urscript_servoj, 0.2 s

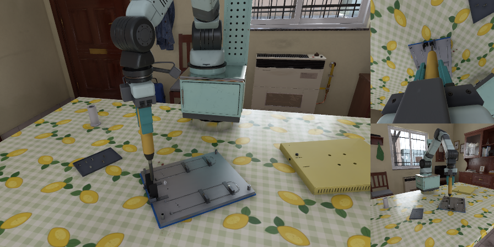R joints -8 38 -23 99 19 47 29, 496 -101 990, 0 1 -100, -80 -60 0, 31. Camera 1001 154 1282, -85 -25 -46, -26 96 -4
servoj([-0.1467, 0.6607, -0.4056, 1.7252, 0.3383, 0.8248, 0.5108])
rq_move(170)

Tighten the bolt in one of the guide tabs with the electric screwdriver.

servoj([-0.1345, 0.6906, -0.3911, 1.7346, 0.3527, 0.7862, 0.4968])
rq_move(255)
